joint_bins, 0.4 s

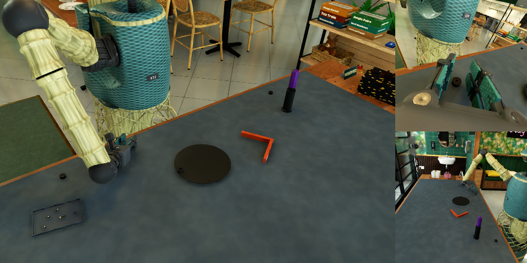R joints 137 31 -2 110 14 -88 26, 498 -278 45, -68 68 -28, 71 71 0, 32. Torso joints 430. Camera 1401 -633 830, -63 48 -61, 58 81 3

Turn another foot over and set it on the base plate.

123 128 129 127 127 131 126 74 128
